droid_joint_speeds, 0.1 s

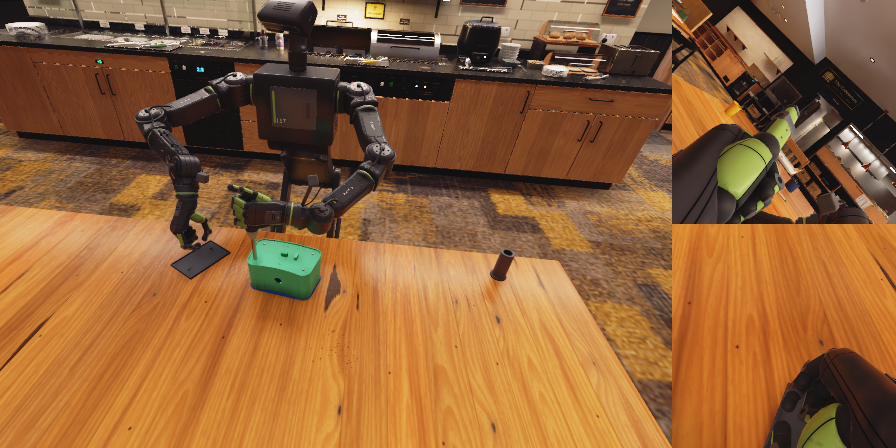R joints 75 44 -84 92 58 -61 92, 580 -161 86, -2 47 -88, 87 -43 -25, 2, tips 18 35 106, 18 60 108, 6 44 74, -10 41 66, -21 39 59. L joints 73 21 -83 52 5 52 157, 589 -41 276, -46 -88 8, -88 45 -15, 0, tips 65 -96 80, 22 -39 75, 5 -36 73, -11 -34 72, -29 -46 78. Torso joints 371. Base. Camera 1303 288 748, -80 -8 -59, -13 99 5

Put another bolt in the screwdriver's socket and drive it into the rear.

[0.13, -0.34, -0.07, 0.03, -0.46, -1.12, 1.48, 0.98, 0.000, 0.000, 0.000, 0.000, 0.000, 0.000, 0.000, 0.000, 0.000, 0.000, 0.000, 0.000, 0.000, 0.000, 0.000, -0.03, 0.00, 0.26, 0.04, -0.31, -0.05, 0.22, 1.00, 0.000, 0.000, 0.000, 0.000, 0.000, 0.000, 0.000, 0.000, 0.000, 0.000, 0.000, 0.000, 0.000, 0.000, 0.000, -0.052, 0.000, 0.000, 0.00]
